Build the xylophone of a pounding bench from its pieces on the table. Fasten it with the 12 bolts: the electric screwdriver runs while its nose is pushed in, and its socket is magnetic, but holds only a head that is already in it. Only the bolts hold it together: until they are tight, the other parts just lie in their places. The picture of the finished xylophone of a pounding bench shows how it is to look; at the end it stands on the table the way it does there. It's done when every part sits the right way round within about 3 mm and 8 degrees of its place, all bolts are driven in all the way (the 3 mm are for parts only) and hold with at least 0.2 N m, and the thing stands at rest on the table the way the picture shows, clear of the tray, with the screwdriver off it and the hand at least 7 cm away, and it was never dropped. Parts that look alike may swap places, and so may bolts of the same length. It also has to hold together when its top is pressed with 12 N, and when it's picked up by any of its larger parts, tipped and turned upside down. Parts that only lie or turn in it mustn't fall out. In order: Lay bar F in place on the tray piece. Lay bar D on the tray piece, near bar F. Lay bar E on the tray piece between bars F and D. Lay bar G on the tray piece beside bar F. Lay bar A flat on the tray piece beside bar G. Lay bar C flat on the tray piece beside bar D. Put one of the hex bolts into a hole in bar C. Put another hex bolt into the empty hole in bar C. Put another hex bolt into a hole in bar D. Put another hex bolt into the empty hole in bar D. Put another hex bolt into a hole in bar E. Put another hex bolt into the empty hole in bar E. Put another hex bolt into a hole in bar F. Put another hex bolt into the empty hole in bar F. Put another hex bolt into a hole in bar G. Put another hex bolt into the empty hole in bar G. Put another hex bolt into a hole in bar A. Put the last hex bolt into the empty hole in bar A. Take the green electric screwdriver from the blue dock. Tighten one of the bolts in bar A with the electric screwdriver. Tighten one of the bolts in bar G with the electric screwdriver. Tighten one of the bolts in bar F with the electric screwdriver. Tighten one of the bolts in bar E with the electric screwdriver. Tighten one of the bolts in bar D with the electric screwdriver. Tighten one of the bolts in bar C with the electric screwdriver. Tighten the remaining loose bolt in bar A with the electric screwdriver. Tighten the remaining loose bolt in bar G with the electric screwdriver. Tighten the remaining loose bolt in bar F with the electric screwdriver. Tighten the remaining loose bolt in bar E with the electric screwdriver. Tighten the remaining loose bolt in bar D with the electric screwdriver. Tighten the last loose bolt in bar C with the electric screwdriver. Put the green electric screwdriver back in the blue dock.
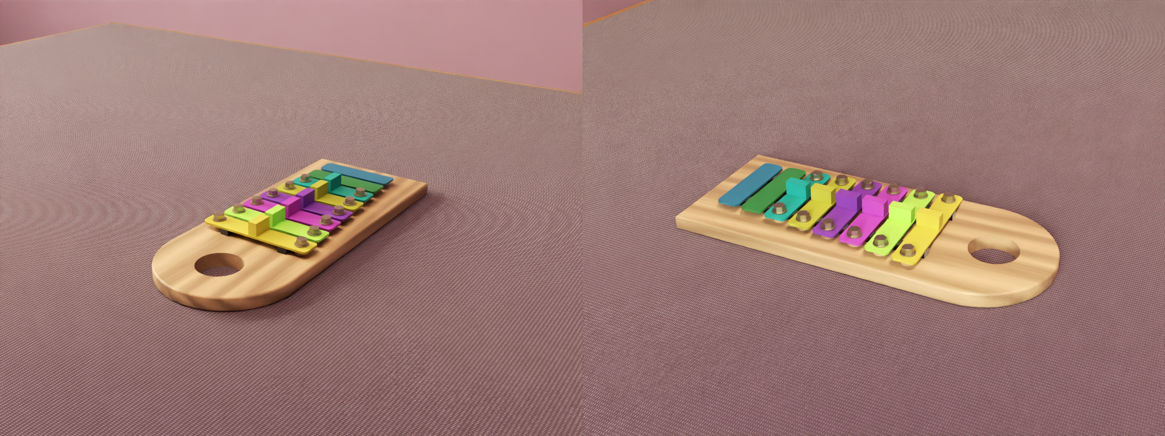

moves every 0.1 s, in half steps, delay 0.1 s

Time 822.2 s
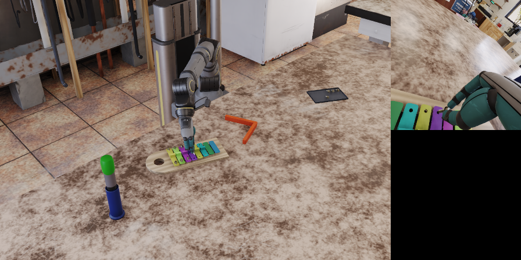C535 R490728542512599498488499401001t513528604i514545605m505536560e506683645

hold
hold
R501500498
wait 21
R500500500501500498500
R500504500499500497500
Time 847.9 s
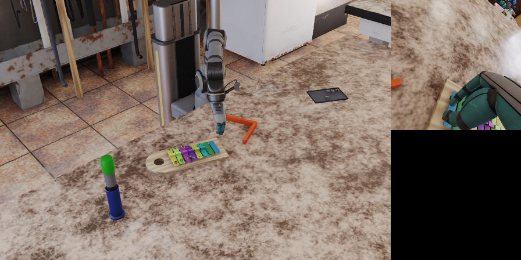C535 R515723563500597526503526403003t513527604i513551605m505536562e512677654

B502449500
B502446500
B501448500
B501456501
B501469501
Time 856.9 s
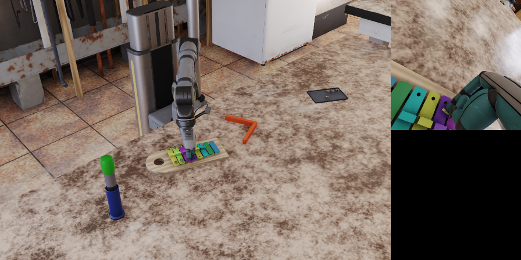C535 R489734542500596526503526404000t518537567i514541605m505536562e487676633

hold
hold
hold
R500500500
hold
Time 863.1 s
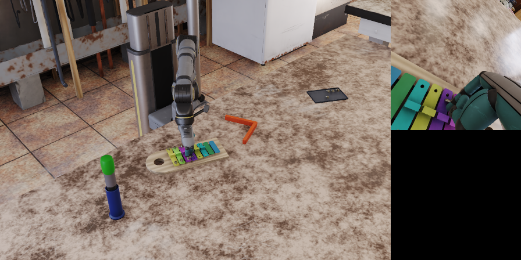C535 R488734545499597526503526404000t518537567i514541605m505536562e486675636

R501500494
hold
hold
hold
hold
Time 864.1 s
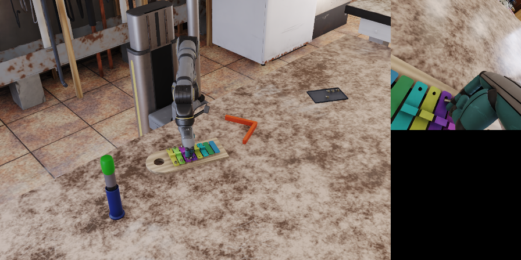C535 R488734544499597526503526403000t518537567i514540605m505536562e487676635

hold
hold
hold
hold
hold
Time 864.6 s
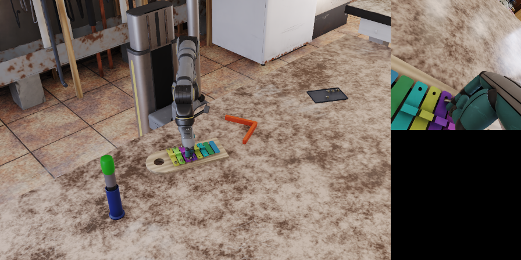C535 R488734544499597526503526403000t518537567i514540605m505536562e487676635

hold
hold
hold
hold
hold
hold
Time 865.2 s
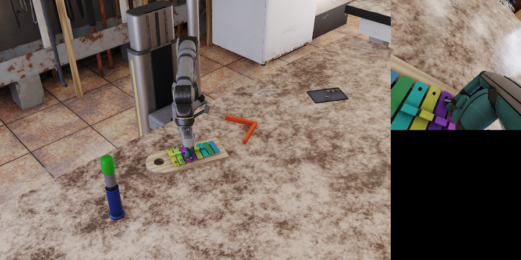C535 R488734544499597526503526403000t518537567i514540605m505536562e487676635

hold
hold
hold
hold
hold
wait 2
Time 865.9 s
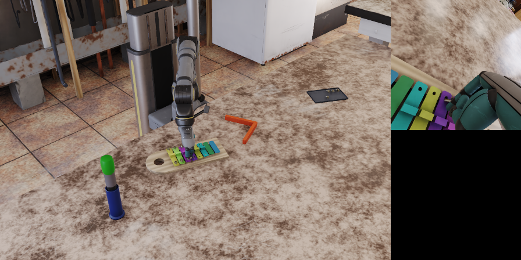C535 R488734544499597526503526403000t518537567i514541605m505536562e487676635

hold
hold
hold
hold
hold
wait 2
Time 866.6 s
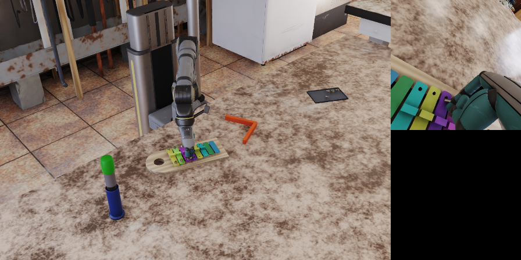C535 R488734544499597526503526403000t518537567i514541605m505536562e487676635

hold
hold
hold
hold
hold
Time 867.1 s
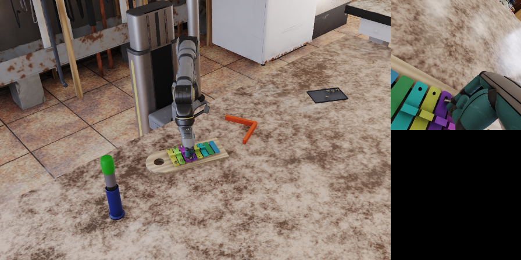C535 R488734544499597526503526403000t518537567i514540605m505536562e487676635

R501500498
R502500497
R501498494
R501498494
R501500494
R502500492
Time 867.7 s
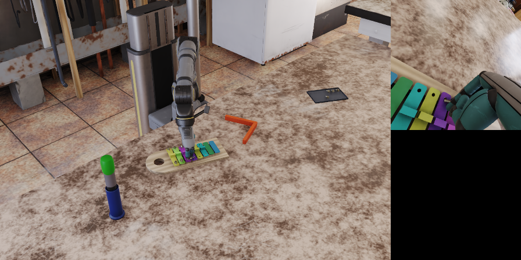C535 R489734543499597526503526403000t518537567i514540605m505536562e487676634

R502500492
R502500492
R504500493
R504500493
R504500493
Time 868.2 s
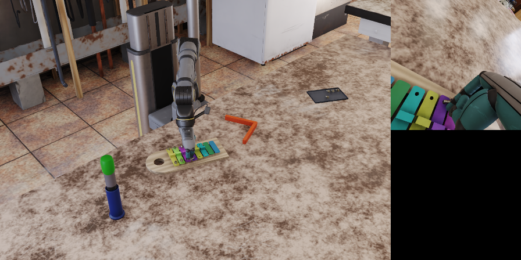C535 R489734542499597526503526404000t518537567i514540605m505536562e487677633

R501500494
R502500492
R502500492
R503500490
R504500493
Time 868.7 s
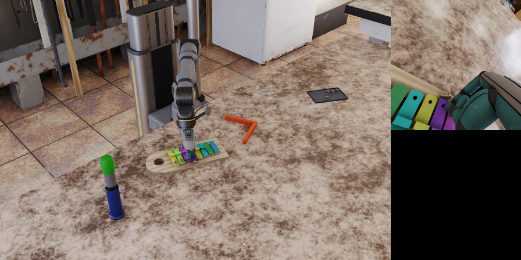C535 R490734541499597526503526404000t518537567i514540605m505536562e488677632

R504500493
R504500493
R504500493
R504500493
R504498493
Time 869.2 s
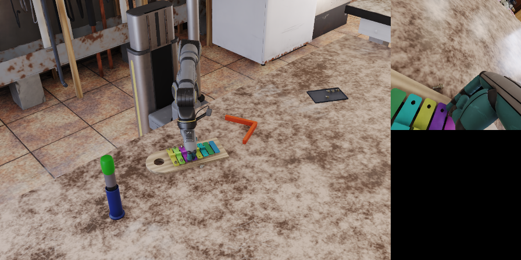C535 R490734539499597526503526404000t518537567i514540605m505536562e488678630

R504498493
hold
hold
hold
hold
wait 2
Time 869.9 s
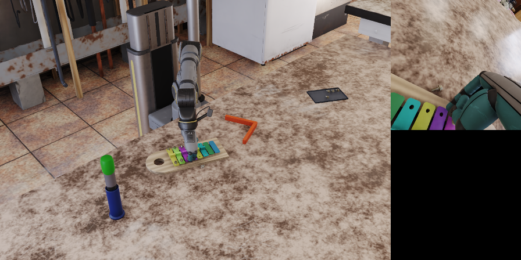C535 R491734538499597526503526403000t518537567i514540605m505536562e489678629

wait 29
R502500497
R506500494
R510502492
R512502491
R512502491
R512502491
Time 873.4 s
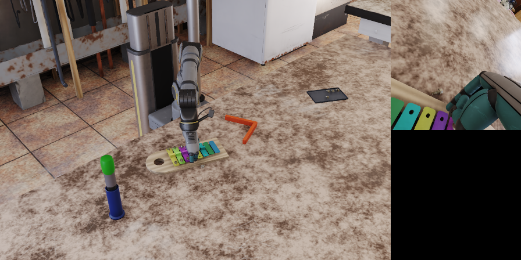C535 R493734537499597526503526404000t518537567i514540605m505536562e489679628

R511502490
R509504489
R508508491
R505512491
R504512493
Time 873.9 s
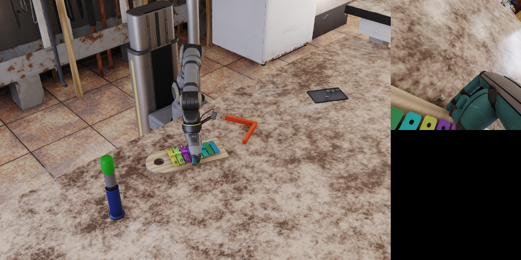C535 R494735535499597526503526404000t518537567i514540605m505536562e490680626

R504512493
R505512496
R504512498
R504510500
R505506503
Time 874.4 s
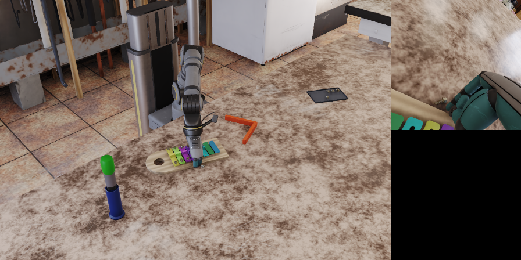C535 R495738534499597526503526404000t518537567i514540605m505536562e491681625

R507502504
R510500503
R511500502
R511500502
R512500500
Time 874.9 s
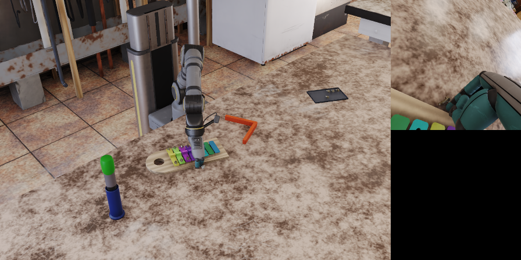C535 R497739535499597526503526403000t518537567i514540605m505536562e491681626

R510500499
R511500497
R509500496
hold
R504500498
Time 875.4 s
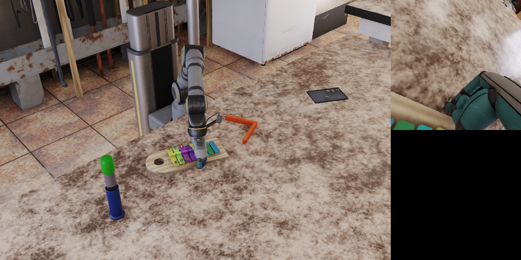C535 R499739535499597526503526403000t518537567i514540605m505536562e492681626

hold
hold
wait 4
R500498500
R500494500
R500490500
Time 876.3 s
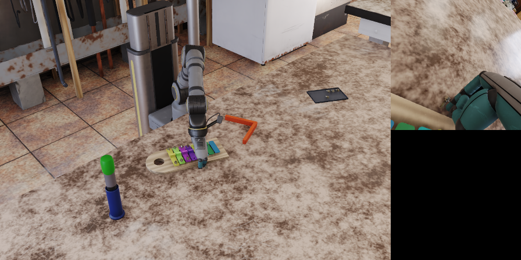C535 R499739534499597526503526404000t518537567i514540605m505536562e492681625

R500484500
R500474500
R498464499
R498454499
R498448499
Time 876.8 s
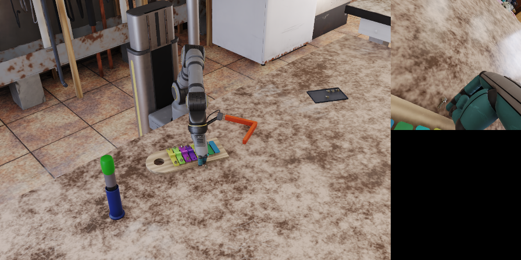C535 R499734534499597526503526403000t518537567i514540605m505536562e491681626

R500452500
R500458500
R500470500
hold
hold
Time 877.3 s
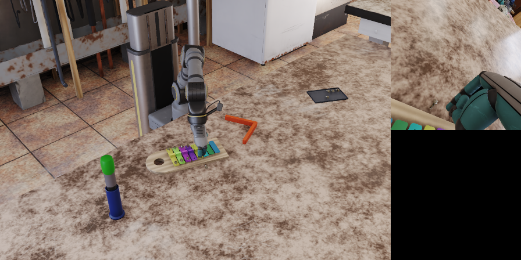C535 R499726534499597526503526403000t518537567i514541605m505536562e491681625

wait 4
Rt500500501i500501501
Rt500499511i499511503
Rt498488529i498528503
Rt496465535i499539500
Rt496456524i500537497
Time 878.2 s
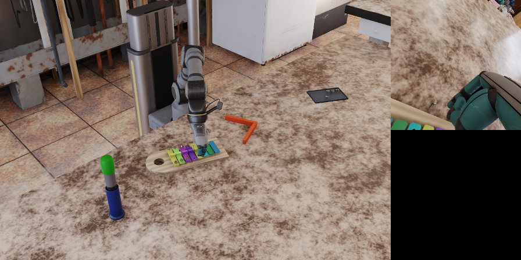C535 R499725534499597526503526404002t517533588i513558608m505536562e491681625

Rt497466508
Rt499482499
Rt500492498i500506498
Rt500496499
hold
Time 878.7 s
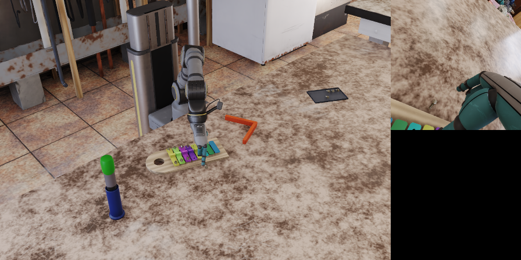C535 R499725534499597526503526403060t513490603i513587604m505536562e491681625

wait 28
R502500504501498498500t500504501i500496501
R507498511499494497500t500509501i500490501
R515496525499490495500t500512501i500488500
R528494542496482491500t499513500i499491499
R540494561497474486500t499511500i499492499
R551494579498464485500t500512500i500489500
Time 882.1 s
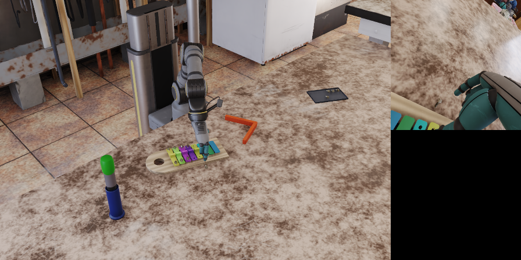C535 R501725538500597525508525404040t513502605i513574605m505536562e490679629

R555496591500460481500t500512500i500487500
R557496595500456481500t500510500i500488500
R557498595501456479500t500509500i500488500
R557498595501456479500t500509500i500495500
R557500595503456479500t500509500i500495500
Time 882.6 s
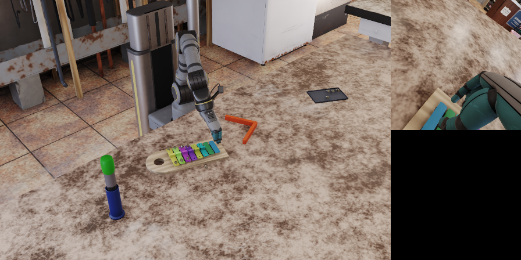C535 R512724555506597524537521409016t513518605i513558605m505536562e485673644

R558500593505456480500t501505498i501493498
R558500593506456478500t502515495i503481494m500500498
R560500594508456479500t503525489i505473487m500500497
R560500594510454480500i504478489
R558500593511454481500t501515494i502487494m500500497
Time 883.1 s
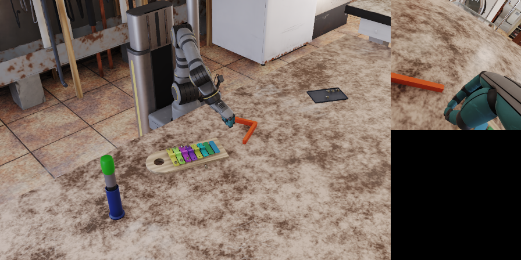C535 R525724577512595530568514428000t514534601i515540601m505536560e480671656

R557500592511454481500t502512496i502491496
R558500593513454482500t500493503i498511504m500500502
R560500594515454483500m500500504
R560502594516454484500t500494502m500500504
R560500594516454484500
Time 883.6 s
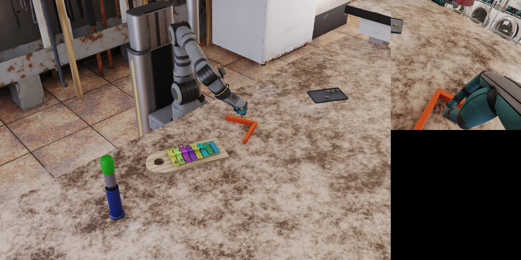C535 R538724596512590541588509454001t513529604i513549605m505536561e479671659

R560500594518454485500
R561500593517454487500
R559504591519454488500
R559510589518456490500
R554512581517460491500
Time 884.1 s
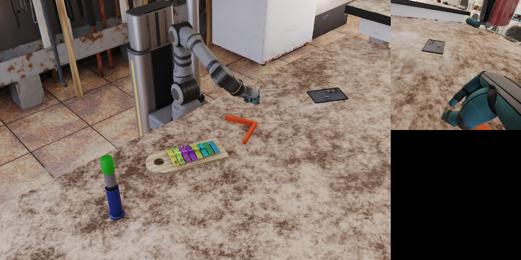C535 R550724616504584554599504486004t513527605i513551606m505536562e481671657

R547512570516466493500
R535510551512474496500
R523508535509482496500
R512504519
hold
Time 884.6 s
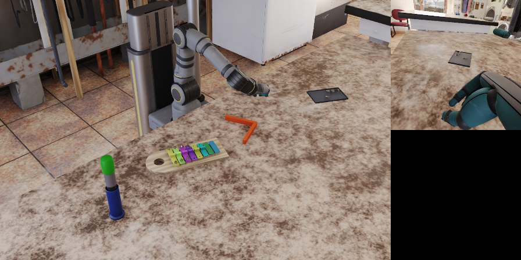C535 R557726628496579561600500507004t513527605i513551606m505536562e485671653

R502500501500498500500
hold
hold
hold
hold
B500497500
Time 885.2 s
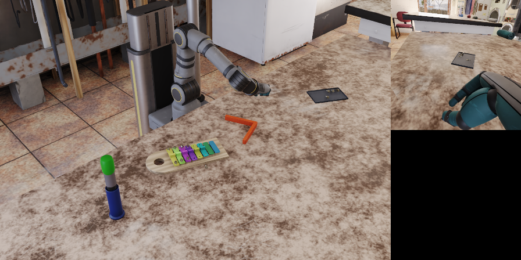C535 R558726629495579562600500508004t513527605i513551606m505536562e485671653

B500491500
B500482500
B500473500
B500465500
B501458500
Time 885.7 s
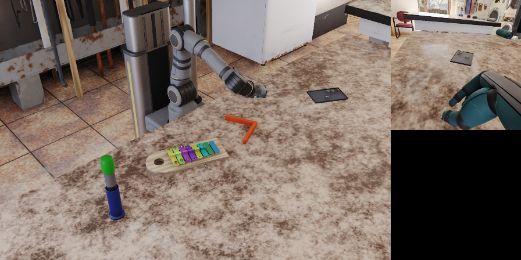C535 R553726624495579562600500508004t513527605i513551606m505536562e480671648

B501451500
B500445500
B500440500
B501435500
B501432500
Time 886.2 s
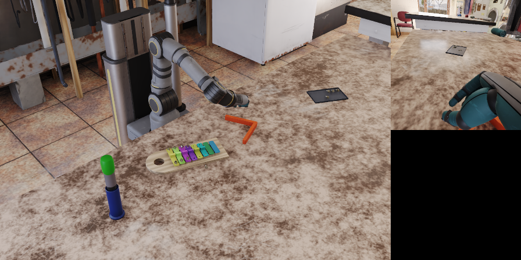C535 R532726606495579562600500508004t513527605i513551606m505536562e460671630

B500430500
B500429500
B501428500
B501429500
B501432500
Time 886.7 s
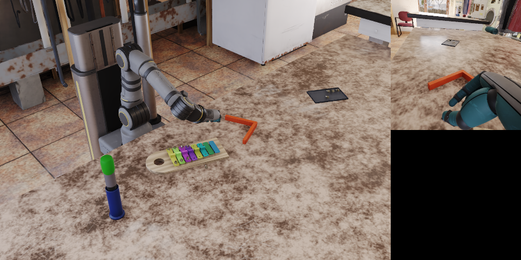C535 R504726581495579562600500508004t513527605i513551606m505536562e432671605

B500435500
B500439500
B501444500
B501450500
B500457500
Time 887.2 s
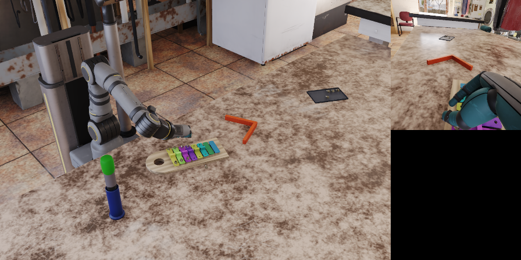C535 R477726556495579562600500508004t513527605i513551606m505536562e403671579

B500464500
B500472500
B500480500
B500489500
hold
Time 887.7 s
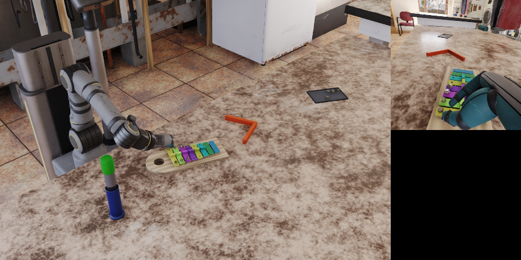C535 R465726546495579562600500508004t513527605i513551606m505536562e392671570

R502500501
hold
hold
hold
hold
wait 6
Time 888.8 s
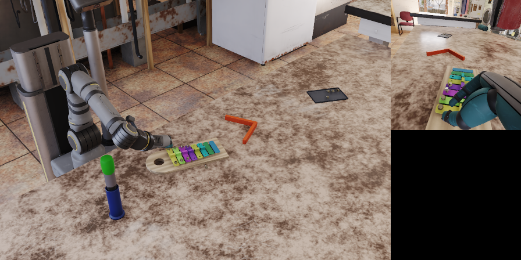C535 R465726546495579562600500508004t513527605i513551606m505536562e392671570

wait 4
R502500497
R511500493
R524498484
R544498473
R566498460
R587500447
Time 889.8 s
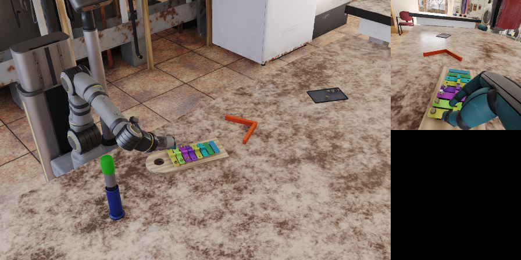C535 R469726543495579562600500508004t513527605i513551606m505536562e395672568

R601500439
R609504435
R608506436
R600512441
R587514447
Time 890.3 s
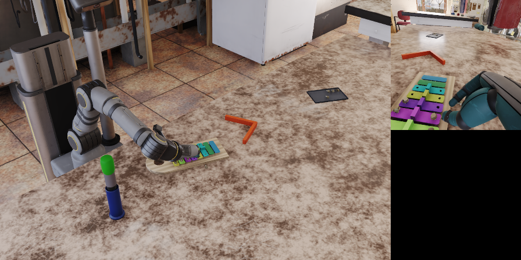C535 R490726531494579562600501509004t513527605i513551606m505536562e410679554

R567514458
R545512471
R526506483
hold
hold
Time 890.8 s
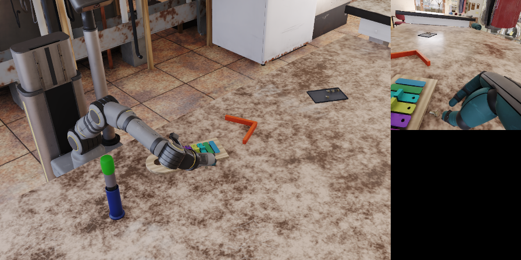C535 R501729524494579562600501508004t513527605i513551606m505536562e421689545

hold
R498500499
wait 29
R500500500503500499500
R499506502510502499500
R499512506518506497500
R498520511531510495500
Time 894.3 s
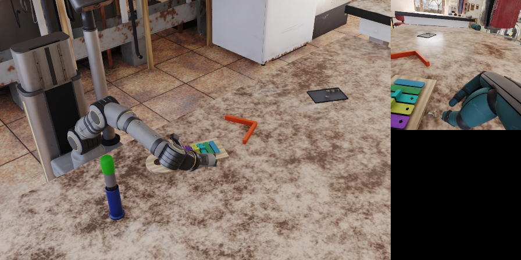C535 R501729524495578563600500508004t513527605i513551606m505536562e421689544

R499524513539512493500
R499528513545512492500
R498530515546510493500
R499530513545510492500
R499530513537508492500
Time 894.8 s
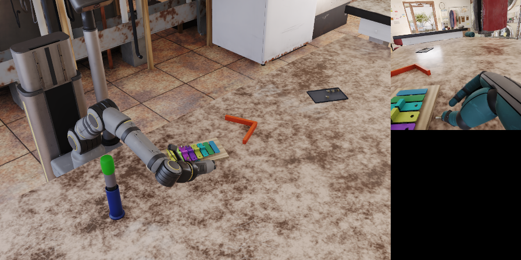C535 R502734528503559581600495500004t513527605i513551606m505536562e420691541

R499530509525506494500
R500526504514504497500
R499520502
R500512500
R500506500
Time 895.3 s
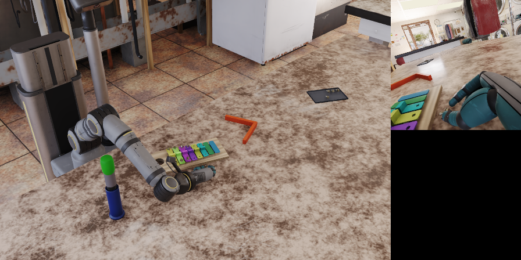C535 R502739530509544589599491495004t513527605i513551606m505536562e420693538

hold
hold
hold
hold
hold
hold
Rt499500500
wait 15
Rt499500500
hold
hold
hold
hold
hold
hold
hold
Rt498500500
hold
Rt498500499
R500500500500498500500
R501500498501492505500
R503498499501484510500
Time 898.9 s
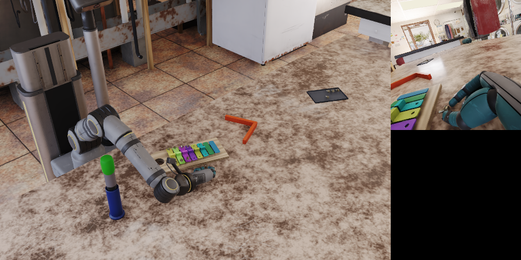C535 R502740530508544590600492495004t512527604i513551606m505536562e420694537

R504500498501476514500t499500500
R504500500499476513500
R503500499499482509500t501500501
hold
R500500504
